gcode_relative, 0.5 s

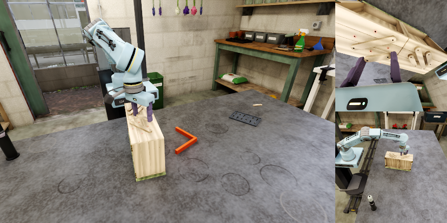R 702 -68 208, 0 1 -100, -88 -47 0, 60. Base. Camera 1272 -188 521, -81 34 -48, 40 91 -2

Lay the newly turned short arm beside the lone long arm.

G91 G1 X0.2 Y0.0 Z-5.2 A0.0 B0.0 C0.0 S57.9
